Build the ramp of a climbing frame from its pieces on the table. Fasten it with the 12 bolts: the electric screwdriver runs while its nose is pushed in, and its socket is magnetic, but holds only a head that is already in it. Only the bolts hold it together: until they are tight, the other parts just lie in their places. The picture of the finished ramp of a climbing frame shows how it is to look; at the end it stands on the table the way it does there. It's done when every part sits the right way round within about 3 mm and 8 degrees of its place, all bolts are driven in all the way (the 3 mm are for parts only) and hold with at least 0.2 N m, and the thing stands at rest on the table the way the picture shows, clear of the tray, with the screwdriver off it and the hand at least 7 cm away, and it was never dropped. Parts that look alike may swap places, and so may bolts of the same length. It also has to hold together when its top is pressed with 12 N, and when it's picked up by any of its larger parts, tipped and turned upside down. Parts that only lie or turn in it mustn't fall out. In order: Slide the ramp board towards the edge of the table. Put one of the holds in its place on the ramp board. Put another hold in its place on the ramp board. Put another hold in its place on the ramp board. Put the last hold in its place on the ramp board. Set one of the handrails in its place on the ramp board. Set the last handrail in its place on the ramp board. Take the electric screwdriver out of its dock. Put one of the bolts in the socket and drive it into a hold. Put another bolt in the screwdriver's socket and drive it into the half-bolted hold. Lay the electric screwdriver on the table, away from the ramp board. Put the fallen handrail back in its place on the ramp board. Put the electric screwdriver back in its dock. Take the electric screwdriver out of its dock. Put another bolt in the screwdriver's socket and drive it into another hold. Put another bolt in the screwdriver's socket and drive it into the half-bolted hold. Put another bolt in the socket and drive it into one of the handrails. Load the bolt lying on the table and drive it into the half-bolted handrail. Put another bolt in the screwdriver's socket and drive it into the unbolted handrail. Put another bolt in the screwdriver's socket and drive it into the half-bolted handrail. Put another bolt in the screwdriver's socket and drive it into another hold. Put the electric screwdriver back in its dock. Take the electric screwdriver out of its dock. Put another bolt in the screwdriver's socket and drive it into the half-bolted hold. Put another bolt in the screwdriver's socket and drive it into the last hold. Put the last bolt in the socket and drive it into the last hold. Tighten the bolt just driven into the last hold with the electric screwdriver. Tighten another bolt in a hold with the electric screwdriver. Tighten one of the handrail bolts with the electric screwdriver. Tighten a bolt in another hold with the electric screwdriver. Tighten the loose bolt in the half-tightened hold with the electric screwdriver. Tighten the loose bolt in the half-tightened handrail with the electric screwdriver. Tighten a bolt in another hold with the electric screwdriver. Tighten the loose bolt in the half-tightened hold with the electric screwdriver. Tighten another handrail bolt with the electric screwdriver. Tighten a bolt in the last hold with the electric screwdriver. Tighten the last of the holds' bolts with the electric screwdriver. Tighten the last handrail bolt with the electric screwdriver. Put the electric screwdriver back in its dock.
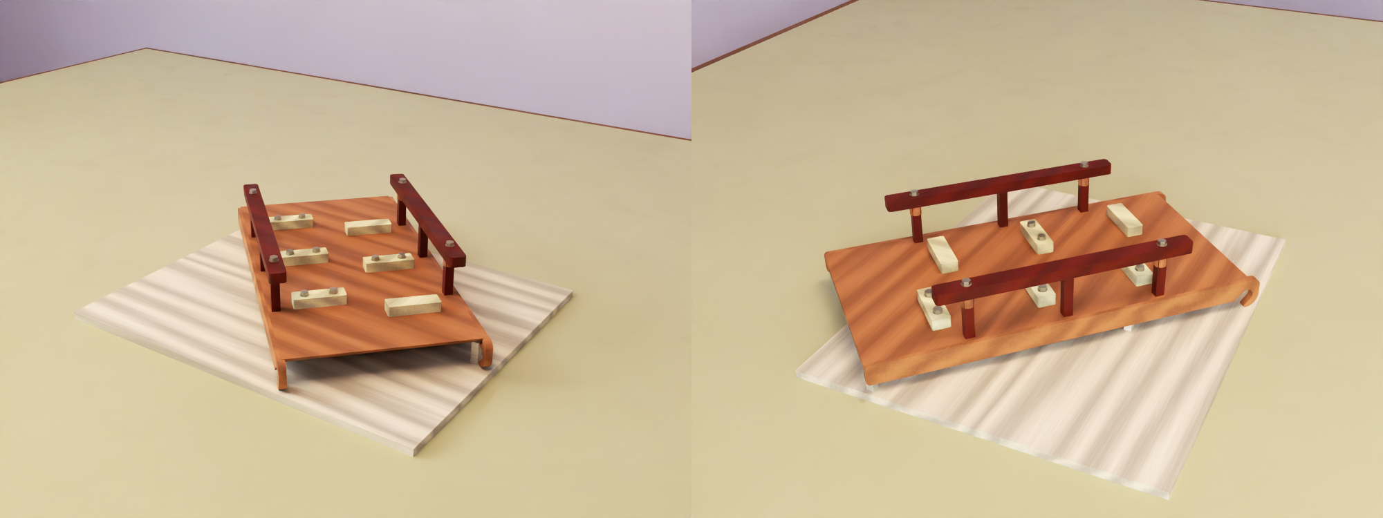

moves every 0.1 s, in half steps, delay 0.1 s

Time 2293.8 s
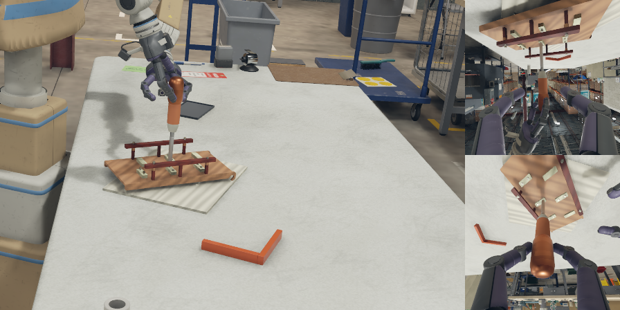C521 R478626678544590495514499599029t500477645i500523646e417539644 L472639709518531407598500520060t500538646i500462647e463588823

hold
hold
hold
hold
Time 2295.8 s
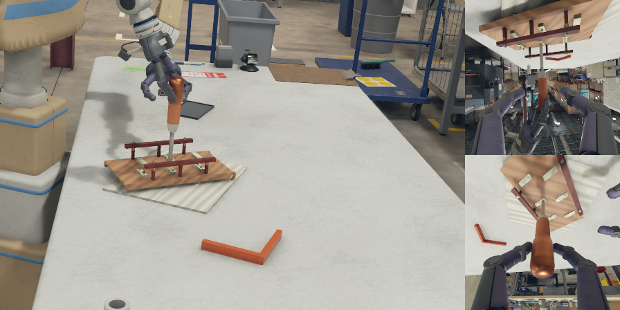C521 R478626678544590495514499599029t500477645i500523646e417539644 L473639709519531407598500520058t500537646i500463647e463588823

L510496445t500501500i500498500
L514496422
L516496413t500506502i500490503
L515494418t500501501i500496501
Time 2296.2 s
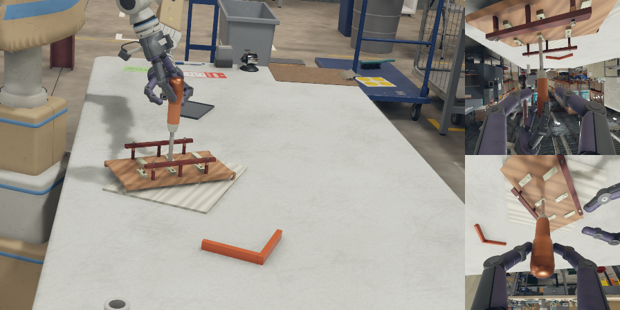C521 R478626678544590495514499599029t500477645i500523646e417539644 L474638701518530407598500519037t500529645i500475645e463590813

L510496433502500500500t500499500
L506496448
L507496460
L503498473
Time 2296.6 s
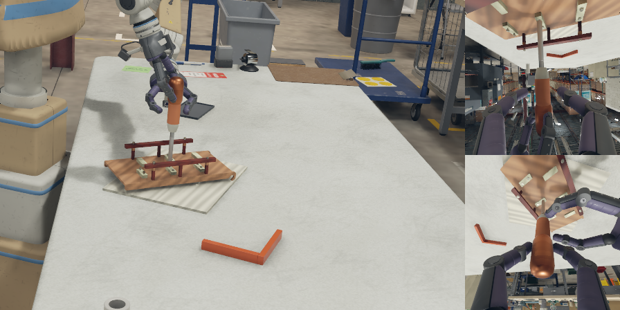C521 R478626678544590495514499599029t500477645i500523645e417539644 L478638684518531407598500519048t500533646i500468647e460591800

L499498486
L499498496
hold
hold
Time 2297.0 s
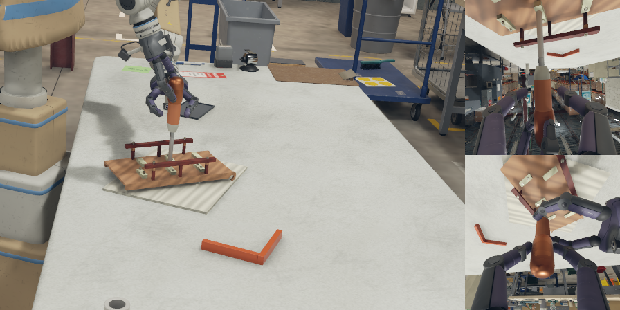C521 R478626678544590495514499599029t500477645i500523645e417539644 L478638679518531407598500519048t500533646i500468647e459591795

hold
hold
hold
hold
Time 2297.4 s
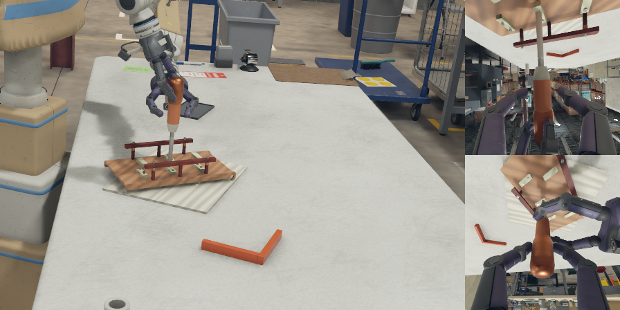C521 R478626678544590495514499599029t500477645i500523645e417539644 L478639680518531407598500519048t500533646i500468647e459591795

Li500501500
L496498501t500495500i500507499
Lt500489498i500516496
Lt500483496i500524493
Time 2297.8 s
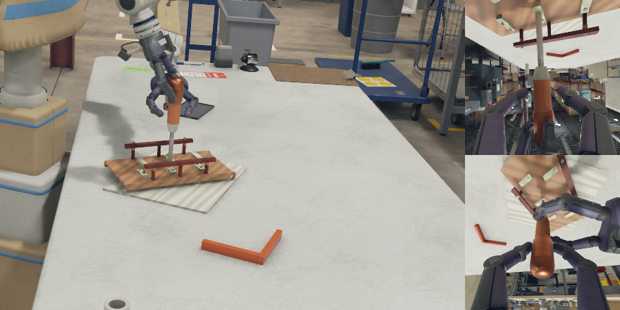C521 R478626678544590495514499599029t500477645i500523645e417539644 L478639680518531407598500519048t500533646i500468647e459591795

Lt500501500i500498501
Lt500504502i500493503
Lt500500501i500500501
Lt500488497i500518495
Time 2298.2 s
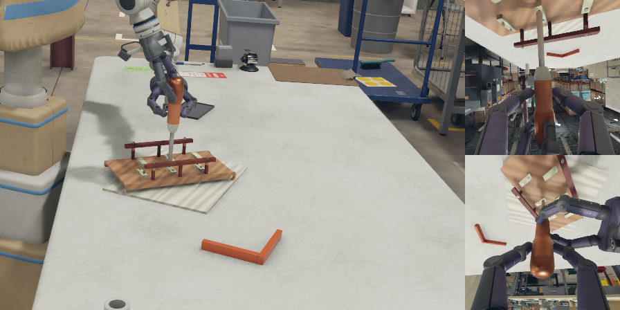C521 R478626678544590495514499599029t500477645i500522645e417539644 L478639679518531407598500519033t500526645i500476646e459591795

Lt500479492i500531487
Lt500478491i500532485
Lt500477491i500532485
hold
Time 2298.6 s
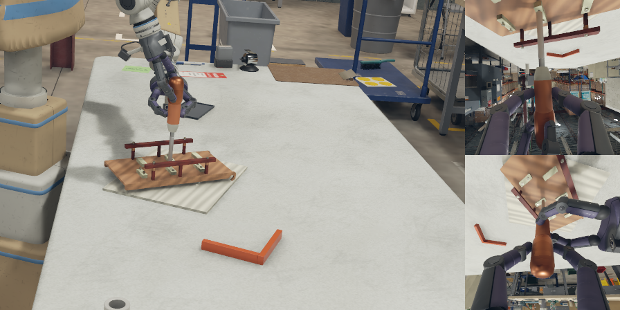C521 R478626678544590495514499599029t500477645i500523645e417539644 L478639679518531407598500519023t500521645i500481645e459591795

Lt500478491
Li500532484
Lt500483493i500526488
Lt500488496i500518493
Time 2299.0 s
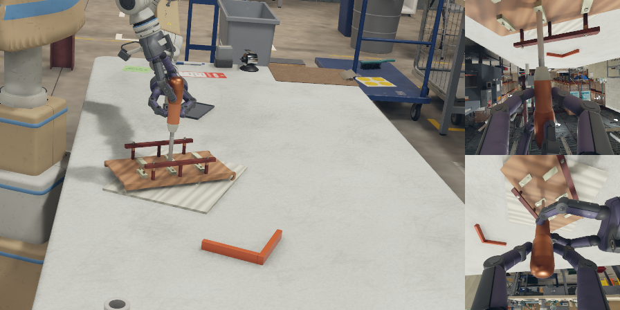C521 R478626678544590495514499599029t500477645i500523645e417539644 L478639679518531407598500519023t500521645i500481645e459591795

Lt500493498i500512496
L496496503t500495499i500509498
Lt500493498i500511496
Lt500484494i500522490
